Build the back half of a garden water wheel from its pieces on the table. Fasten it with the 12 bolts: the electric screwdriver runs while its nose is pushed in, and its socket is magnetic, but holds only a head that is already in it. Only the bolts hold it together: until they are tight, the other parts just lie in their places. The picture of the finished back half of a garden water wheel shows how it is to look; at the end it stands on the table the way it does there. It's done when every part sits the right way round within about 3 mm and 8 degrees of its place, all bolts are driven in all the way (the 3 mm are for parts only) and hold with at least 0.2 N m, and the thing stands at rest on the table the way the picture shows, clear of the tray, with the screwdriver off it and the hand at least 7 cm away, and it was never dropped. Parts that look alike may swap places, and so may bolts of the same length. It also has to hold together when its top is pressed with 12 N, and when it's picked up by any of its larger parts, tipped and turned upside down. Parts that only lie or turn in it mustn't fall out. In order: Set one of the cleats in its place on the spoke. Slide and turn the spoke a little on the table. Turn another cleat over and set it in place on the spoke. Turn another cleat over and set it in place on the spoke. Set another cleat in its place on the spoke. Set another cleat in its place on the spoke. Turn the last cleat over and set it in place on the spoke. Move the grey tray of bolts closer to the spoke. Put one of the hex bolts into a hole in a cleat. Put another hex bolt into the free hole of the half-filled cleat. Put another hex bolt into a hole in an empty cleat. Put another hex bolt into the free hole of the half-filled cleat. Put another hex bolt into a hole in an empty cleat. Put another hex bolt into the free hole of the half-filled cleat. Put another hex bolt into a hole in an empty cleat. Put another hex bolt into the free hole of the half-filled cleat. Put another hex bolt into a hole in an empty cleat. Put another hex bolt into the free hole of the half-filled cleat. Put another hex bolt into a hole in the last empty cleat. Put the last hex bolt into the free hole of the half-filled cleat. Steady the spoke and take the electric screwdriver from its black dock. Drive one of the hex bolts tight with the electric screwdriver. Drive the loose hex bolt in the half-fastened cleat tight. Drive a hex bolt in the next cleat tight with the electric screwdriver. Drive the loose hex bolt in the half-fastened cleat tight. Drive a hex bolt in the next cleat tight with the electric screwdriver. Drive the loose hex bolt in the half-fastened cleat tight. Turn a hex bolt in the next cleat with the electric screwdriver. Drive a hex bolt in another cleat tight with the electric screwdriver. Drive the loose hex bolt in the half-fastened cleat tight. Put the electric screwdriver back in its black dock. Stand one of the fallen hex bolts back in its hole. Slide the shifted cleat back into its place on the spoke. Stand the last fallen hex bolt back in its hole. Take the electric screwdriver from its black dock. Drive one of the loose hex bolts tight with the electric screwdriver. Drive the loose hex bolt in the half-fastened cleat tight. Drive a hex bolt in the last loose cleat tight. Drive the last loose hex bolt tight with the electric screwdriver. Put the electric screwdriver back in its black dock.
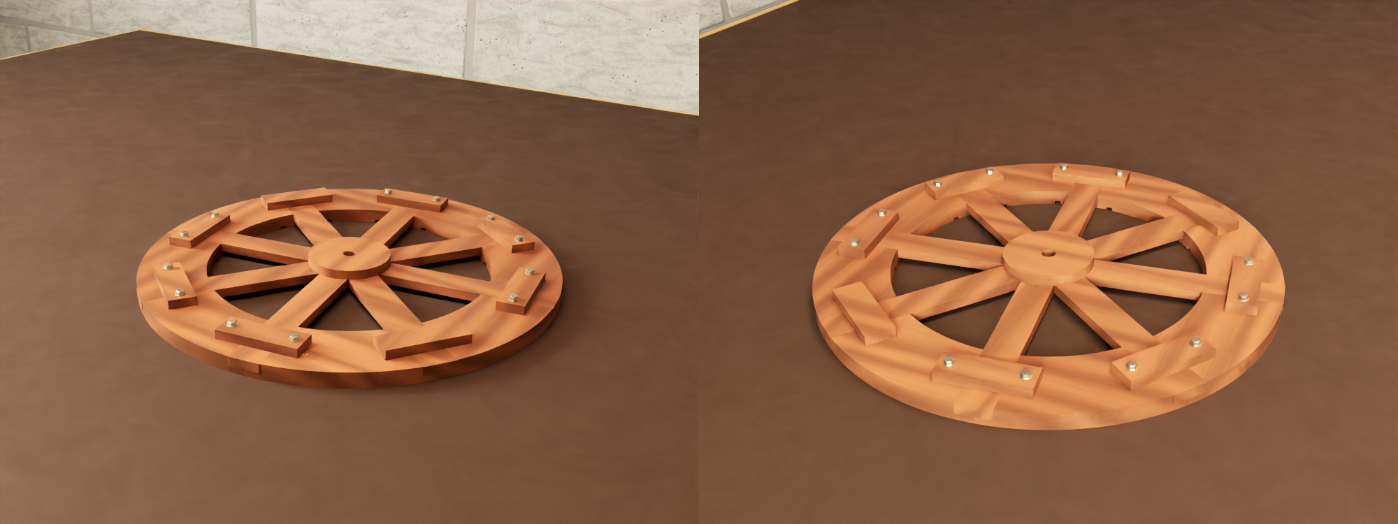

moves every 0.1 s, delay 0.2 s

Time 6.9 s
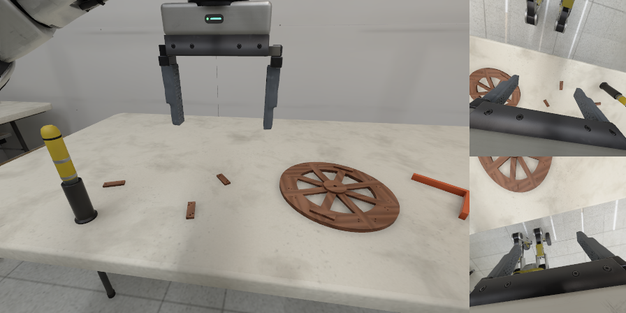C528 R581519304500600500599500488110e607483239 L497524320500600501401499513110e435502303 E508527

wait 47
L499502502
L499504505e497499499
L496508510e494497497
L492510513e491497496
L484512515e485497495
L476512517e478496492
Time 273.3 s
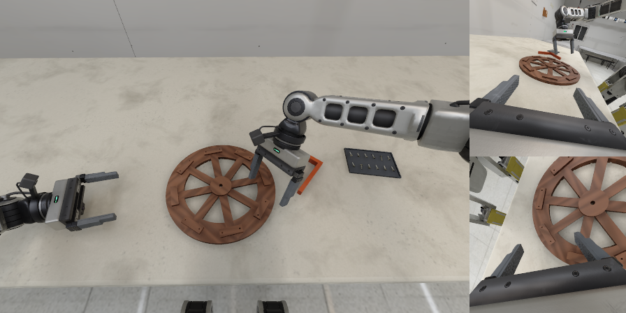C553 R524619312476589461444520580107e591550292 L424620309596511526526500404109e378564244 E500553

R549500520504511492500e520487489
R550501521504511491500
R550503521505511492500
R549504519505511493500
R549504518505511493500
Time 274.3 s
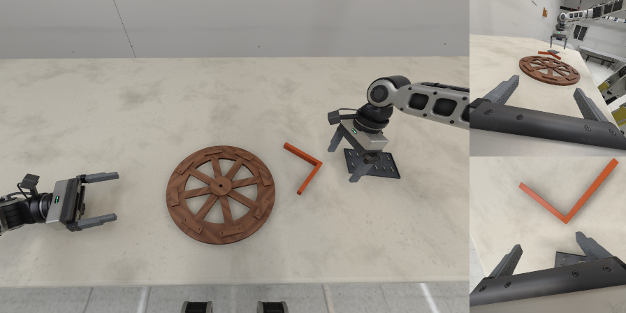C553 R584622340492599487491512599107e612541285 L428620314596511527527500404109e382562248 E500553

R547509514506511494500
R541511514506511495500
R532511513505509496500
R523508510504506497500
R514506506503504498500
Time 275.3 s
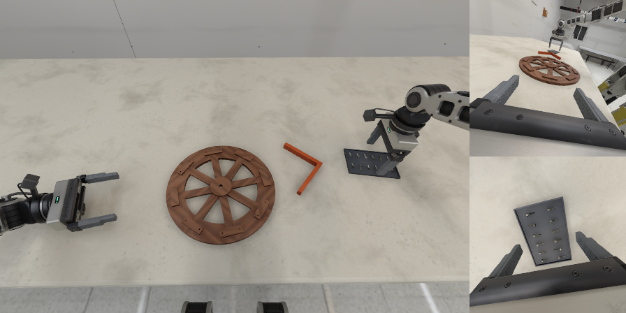C553 R609629349500600500514500599107e612545283 L428620314596511527527500404109e382563248 E500553

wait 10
R500501500
R500503499
R500506498
R500509498
R500512498500499500500
R500512499e497502503
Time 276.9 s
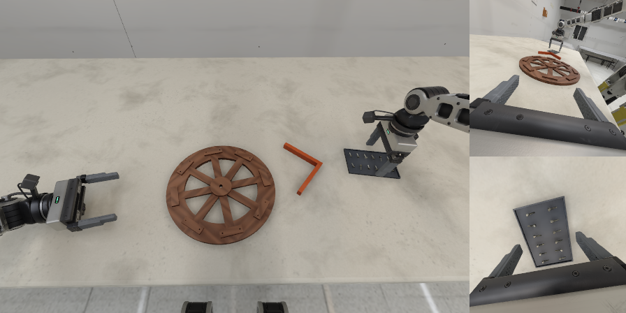C553 R609631349500600500514500599107e612546283 L428620314596511527527500404109e382563248 E500553

R500509500
R499505500
R499504499
hold
hold
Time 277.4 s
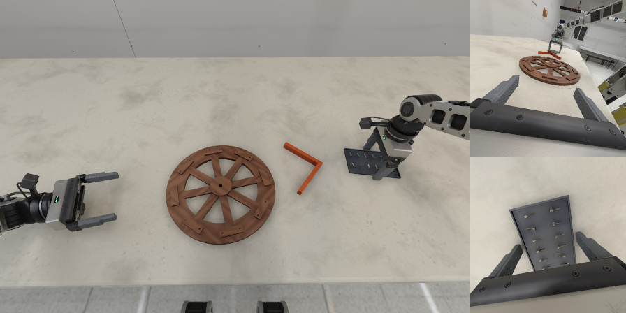C553 R609635348500600500513500599107e611547284 L428619314596511527527500404109e382562248 E500553

R500500500500500500478
hold
hold
hold
hold
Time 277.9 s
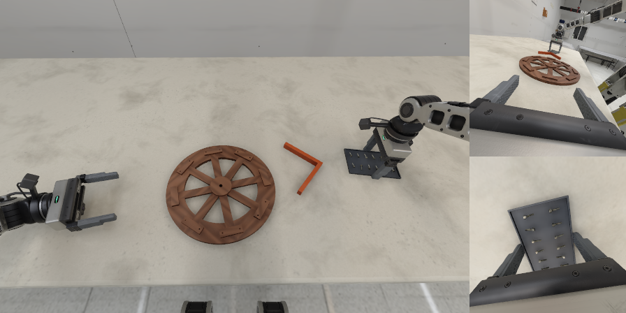C553 R609635348500600500513500599096e611547284 L428619314596511527527500404109e382562248 E500553

hold
hold
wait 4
R501499500
R501497500
R500494500
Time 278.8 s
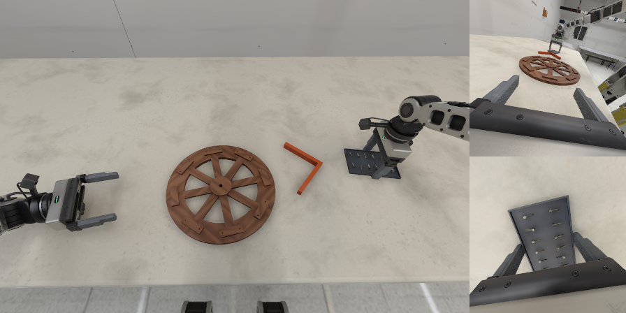C553 R609635348500600500513500599096e611547284 L428619314596511527527500404109e382562248 E500553

R499492499
R496490497
R493490493
R491488489
R489490483
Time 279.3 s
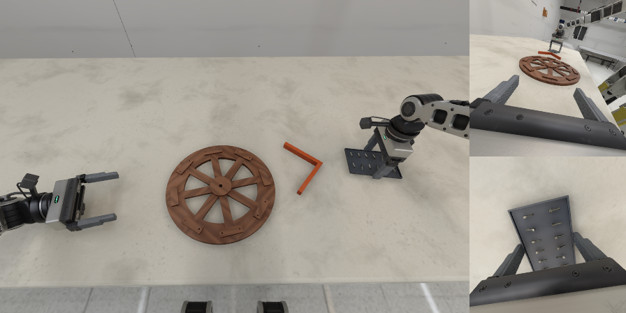C553 R607633346500600500513500599096e613545282 L428619314596511527527500404109e382562248 E500553

R486493478
R483496474
R481497473
R479497471
R478498470
